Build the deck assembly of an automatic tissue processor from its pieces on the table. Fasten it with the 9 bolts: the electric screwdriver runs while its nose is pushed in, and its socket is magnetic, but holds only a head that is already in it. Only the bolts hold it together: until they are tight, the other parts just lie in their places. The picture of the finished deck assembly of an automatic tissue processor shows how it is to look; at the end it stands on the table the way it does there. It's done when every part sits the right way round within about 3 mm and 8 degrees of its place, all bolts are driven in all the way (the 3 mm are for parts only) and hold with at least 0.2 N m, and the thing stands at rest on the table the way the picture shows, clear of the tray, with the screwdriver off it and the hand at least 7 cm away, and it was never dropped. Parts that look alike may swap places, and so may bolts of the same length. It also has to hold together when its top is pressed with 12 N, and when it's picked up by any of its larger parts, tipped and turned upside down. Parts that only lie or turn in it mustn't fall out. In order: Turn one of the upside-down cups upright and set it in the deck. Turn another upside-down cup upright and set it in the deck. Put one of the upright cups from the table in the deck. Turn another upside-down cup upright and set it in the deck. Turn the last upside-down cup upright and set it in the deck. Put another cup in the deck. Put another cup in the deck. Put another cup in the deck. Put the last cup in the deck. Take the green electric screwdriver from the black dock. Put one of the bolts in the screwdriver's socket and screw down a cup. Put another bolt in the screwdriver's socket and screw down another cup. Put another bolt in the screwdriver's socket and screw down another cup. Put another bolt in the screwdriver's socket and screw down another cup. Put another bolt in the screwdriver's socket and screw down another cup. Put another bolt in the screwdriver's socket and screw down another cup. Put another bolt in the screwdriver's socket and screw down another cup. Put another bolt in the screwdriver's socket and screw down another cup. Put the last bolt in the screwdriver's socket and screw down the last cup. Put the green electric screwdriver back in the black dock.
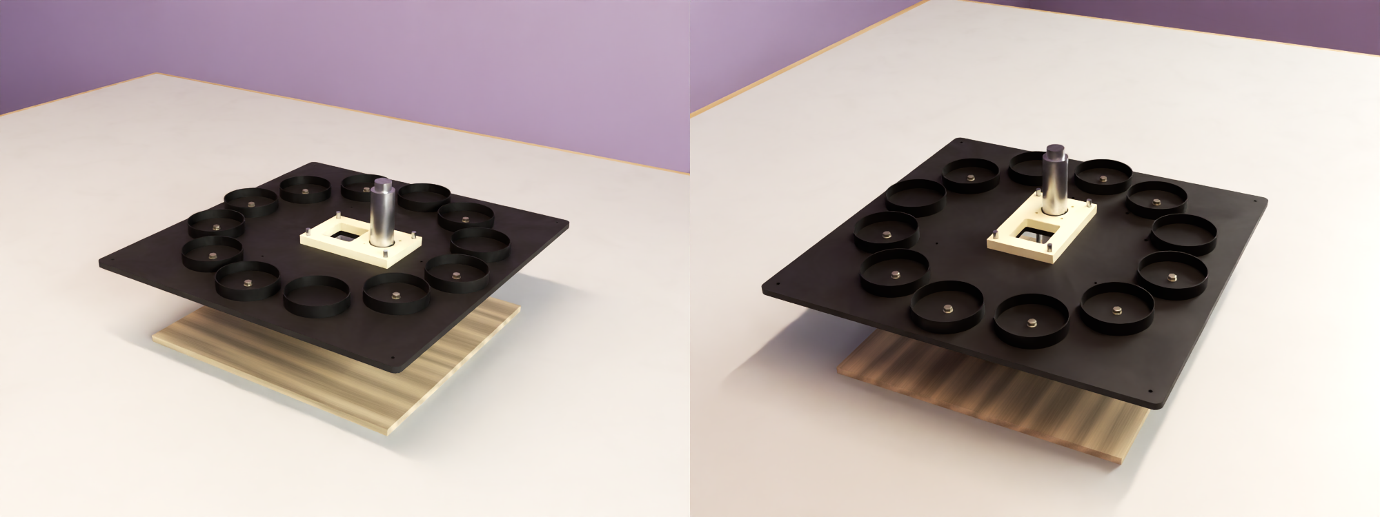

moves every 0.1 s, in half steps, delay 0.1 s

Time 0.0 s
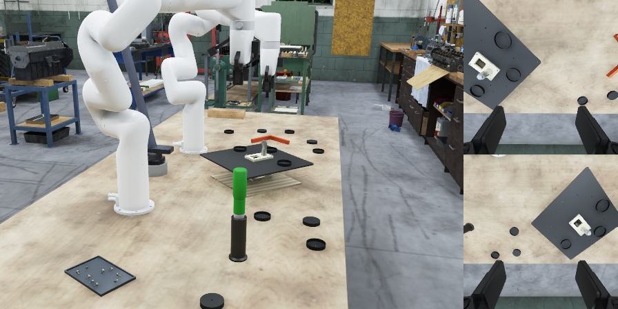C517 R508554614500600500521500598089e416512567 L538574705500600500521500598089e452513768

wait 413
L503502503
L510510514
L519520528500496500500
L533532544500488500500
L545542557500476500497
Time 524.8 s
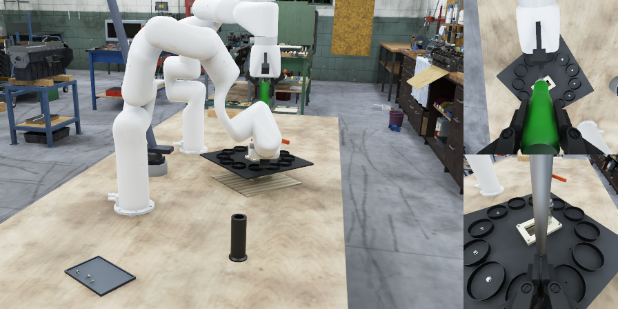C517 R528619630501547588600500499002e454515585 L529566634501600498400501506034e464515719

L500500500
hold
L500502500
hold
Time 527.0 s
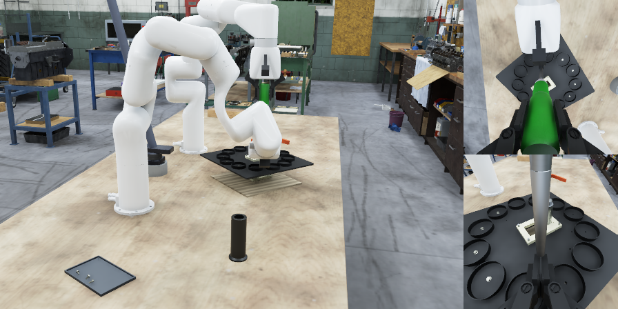C517 R528619630501547588600500499002e454515585 L529567634501600498400501506034e467514722

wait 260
L501496502
L499494504
L499494504
hold
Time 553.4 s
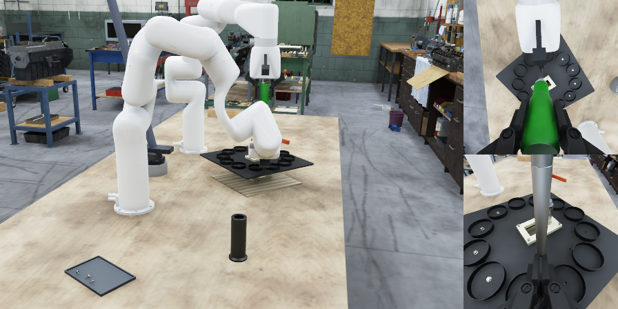C517 R528619630501547588600500499002e454515585 L529567635501600498400501506034e467514723

hold
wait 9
L500500500
hold
L500502500
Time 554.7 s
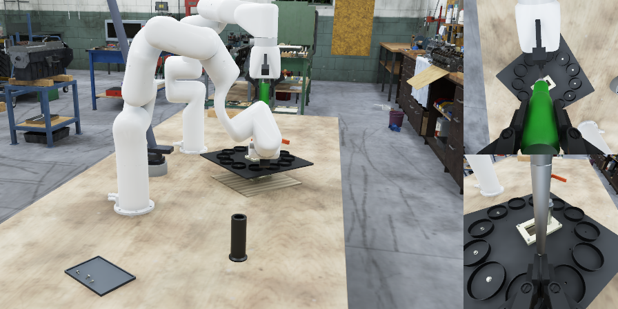C517 R528619630501547588600500499002e454515585 L528567635501600498400501506034e467514723

hold
hold
L500500500
hold
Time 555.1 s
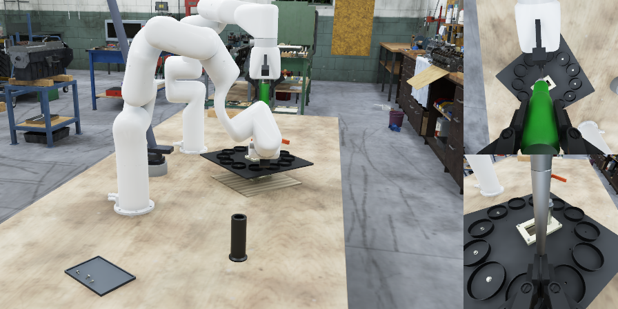C517 R528619630501547588600500499002e454515585 L529568635501600498400501506034e467514723

L500502500
hold
L500502500
hold
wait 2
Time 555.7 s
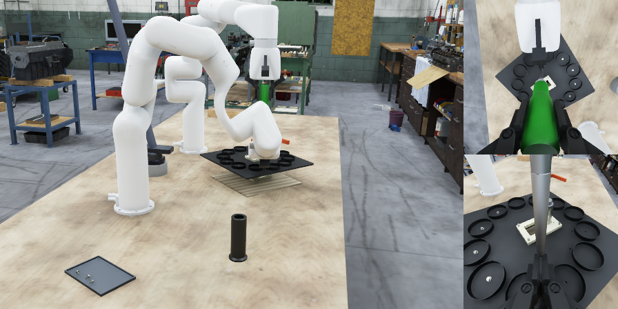C517 R528620630501547588600500499002e454515585 L529568635501600498400501506034e467514723

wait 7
L500500500500502500500
L500500500500508500500
L500500500500512500500
L500500500500512500500
L500498500500510500500
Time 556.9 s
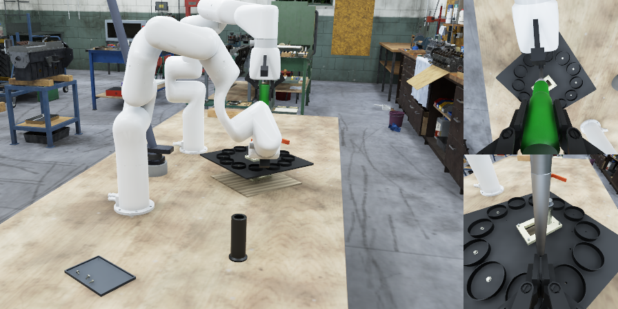C517 R528620630501547588600500499002e454515585 L529568635501600498401501511034e467514723

hold
hold
hold
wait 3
Le509498508
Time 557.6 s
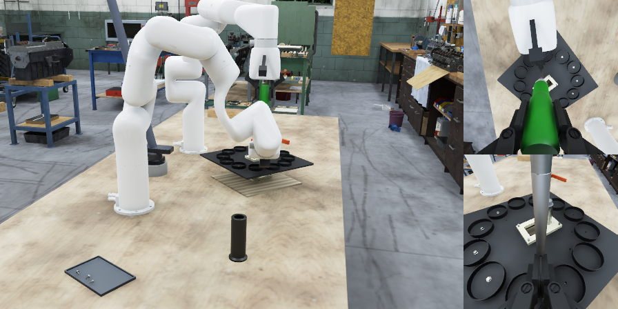C517 R529619630501547588600500499002e454515585 L529568635501600498401501515034e468514723

hold
hold
hold
hold
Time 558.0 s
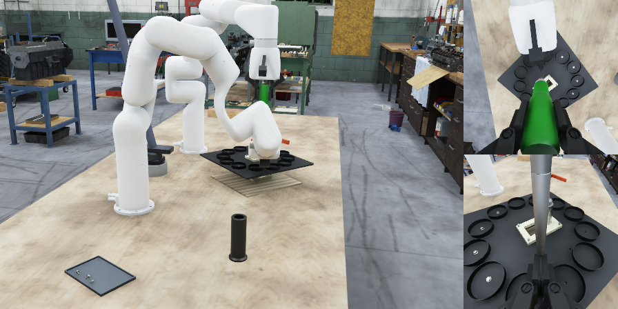C517 R528619630501547588600500499002e454515585 L529568635501600498401501515034e469514724

L500500500500498500500
L500500500500494500500
L500500500500490500500
L500500500500488500500
L500500500500488500500
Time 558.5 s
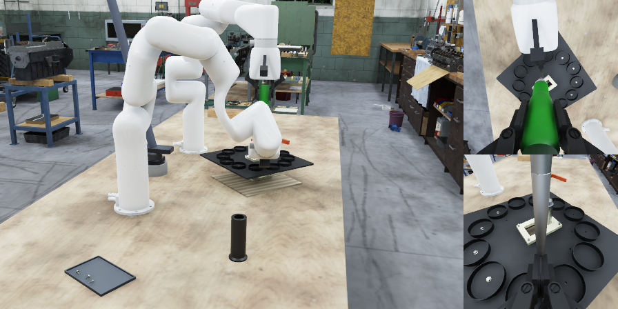C517 R528619630501547588600500499002e454515585 L529568635501600498400501509034e469514724

L500498500500488500500
L500496500500488500500
L500498500500488500500
L500498500500488500500
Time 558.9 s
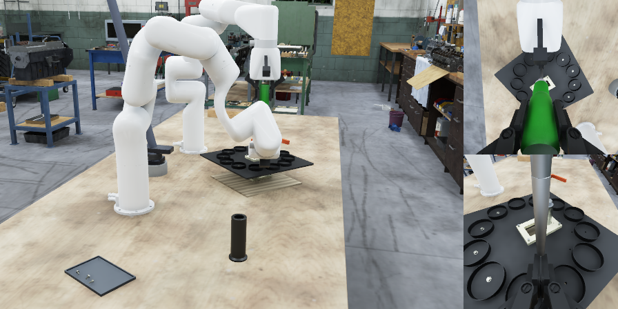C517 R529619630501547588600500499002e454515585 L528568635501600498400501501034e469514724

L500500500
hold
hold
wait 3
Le511498509
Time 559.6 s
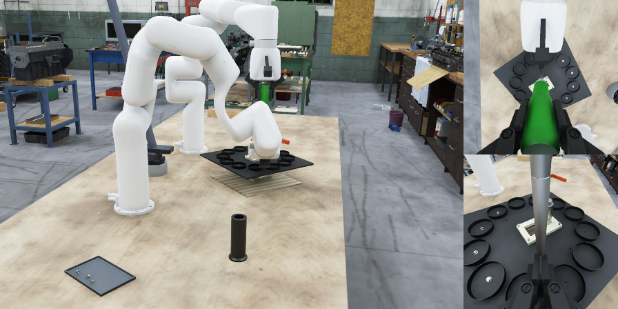C517 R528619630501547588600500499002e454515585 L528568635501600498400501498034e469514724

hold
hold
hold
hold
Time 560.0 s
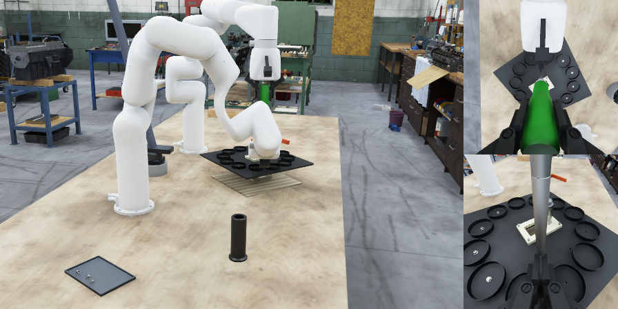C517 R528619630501547588600500499002e454515585 L529568635501600498400501498034e470513725

L500500500
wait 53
R500500500502500499514
R500500500502500499505
hold
hold
hold
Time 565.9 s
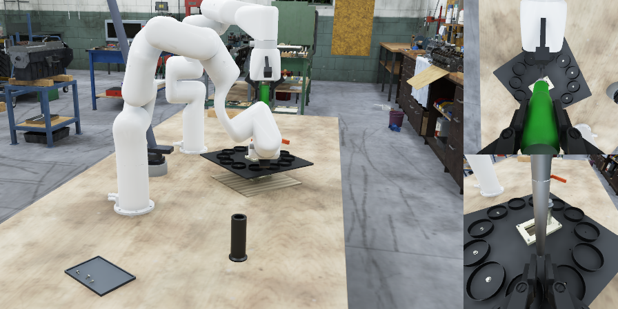C517 R529619630501546589600500499014e454515585 L528569635501600498400501498034e470513725

R501496489 L500490500
R499488475 L500484500
R490484453498500501500 L496484493
R472486437 L491492484
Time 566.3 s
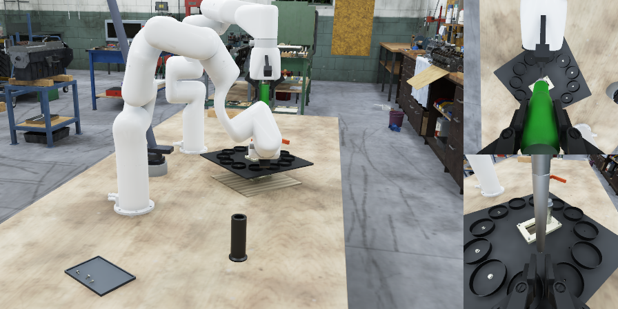C517 R528618626501546589600500499011e452514584 L528567635501600498400501498034e470514724

R454494420495500506500 L485500473
R443494411492502509500 L482506468502500499500
R436496409487502512500 L481514466
R435498411482504516500 L480524469502500499500
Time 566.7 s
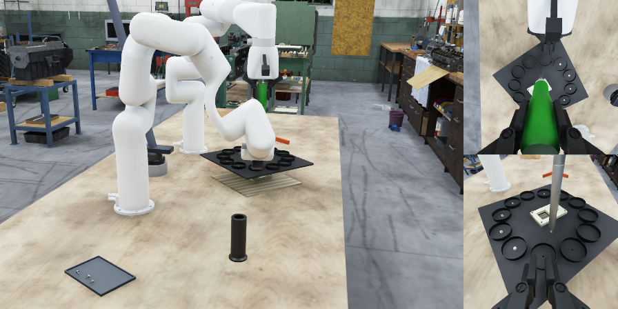C517 R520616612500549587600503498011e447512582 L526567630501600499400501497034e470515721

R432500410477504520500 L484528476
R431500406473506521500 L488528483
R432500404471508522500 L495526491502500499500
R432500404470508524500 L499524496
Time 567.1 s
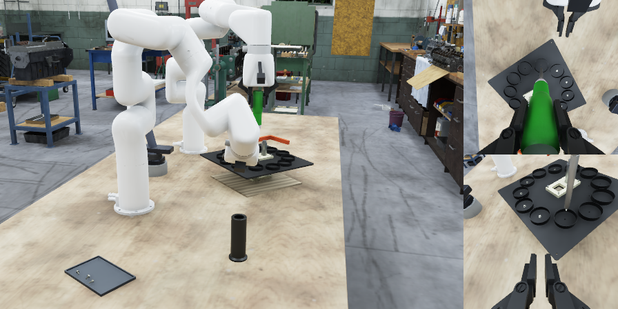C517 R505616591497563578598515492011e432510581 L523574625501600500400501497034e470516718

R431502404468510525500 L499520496
R429504407467510523500 L502514499
R431504406469512522500
R436502409469512522500 L503502501
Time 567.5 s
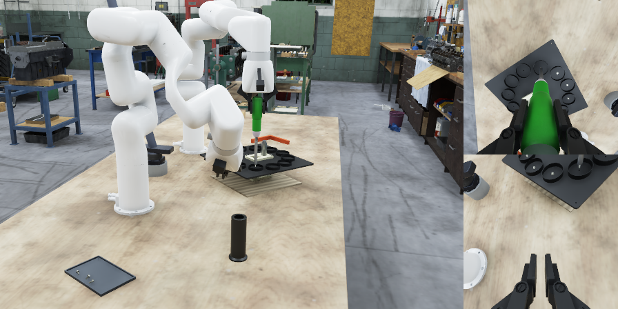C517 R491617572491577563594527479011e422509583 L522578624501600501400501498034e471516717

R436502407467512521500 L500498500
R432504404466512519500
R430504402466514519500
R429504407466514519500
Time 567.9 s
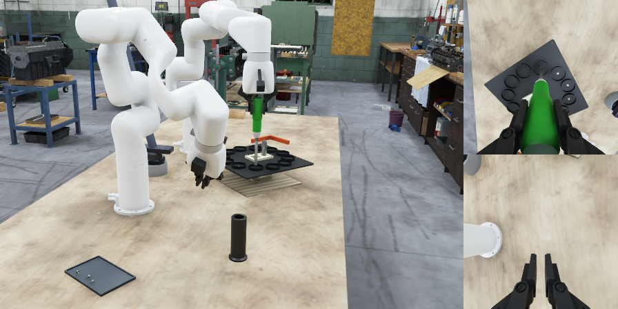C517 R477617553486587547587533464011e415510585 L523578624501600501400501497034e471516717

R431502406465514517500
R436502409465514515500
R435504405465516515500
R434506409464514513504
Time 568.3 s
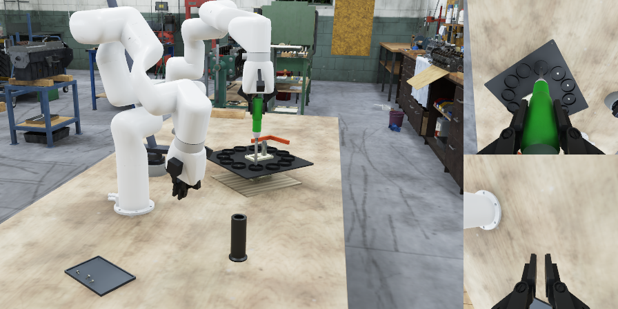C517 R463618534480594527578532447011e412510588 L523578624501600501400501497034e471516717

R432508408464516513500
R430512409464516511500
R434520409464516511497
R433526406463516509500
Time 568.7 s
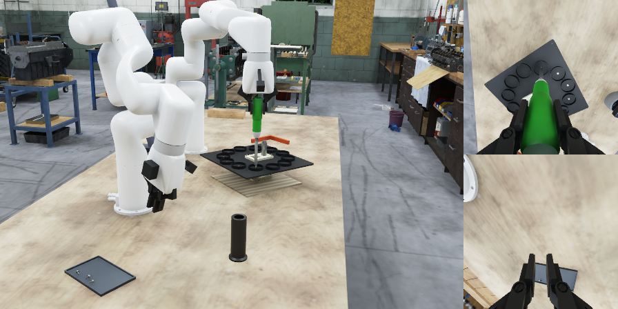C517 R449620516474596508569524432015e413510589 L523578624501600500400501497034e471516717

R438530408465514509500
R436534409464514507500
R437542411468512506500
R439546418473510502500
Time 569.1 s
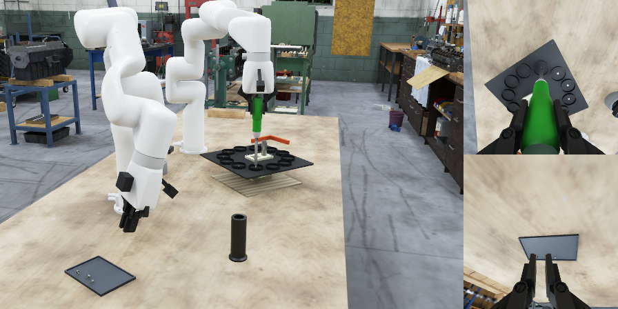C517 R438625499469595491560512421012e418509585 L523578624501600500400501497034e471516717

R443548425480506502500
R450546432484504501500
R461542443
R468538458494502500500
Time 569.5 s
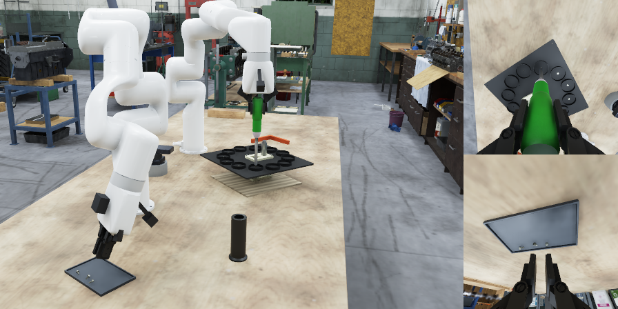C517 R425636483466592479555502417012e430511569 L523578624501600500400501497034e470516717

R481534472
R490528486
R499518496
hold
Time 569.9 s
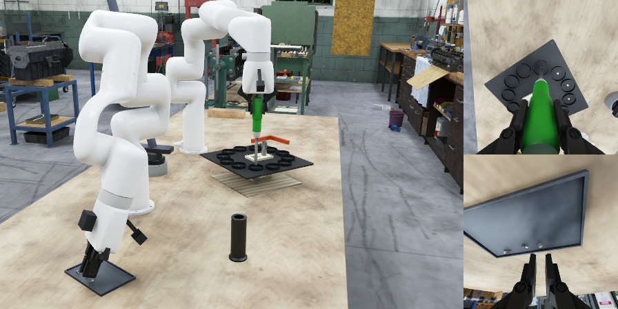C517 R421642478466591478555500416012e434514562 L523578624501600500400501497034e471516717

hold
R500500500
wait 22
L500500500
L500502500
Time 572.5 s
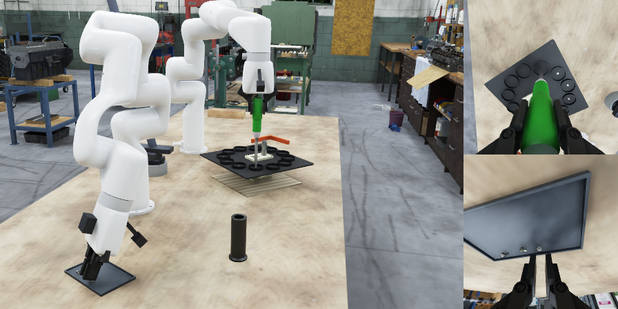C517 R422642478466591478555500417012e434514562 L523578624501600501400501497034e471516717

L500504500
L500504500
L500504500
hold
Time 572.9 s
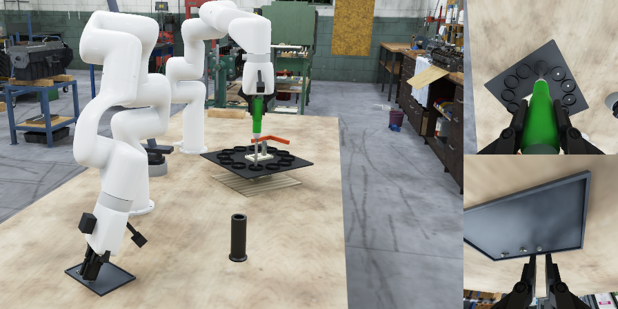C517 R422642478466591478555500417012e434514562 L523579624501600501400501497034e471516717

L500500500
L500500500
hold
L500500500
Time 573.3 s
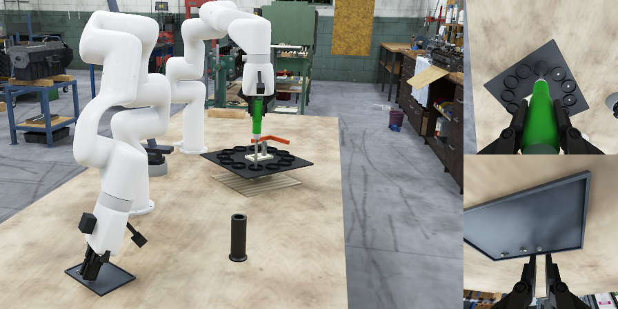C517 R422642478466591478555500417012e434514562 L523579624501600501400501497034e471516717

L500500500
L500502500
hold
hold
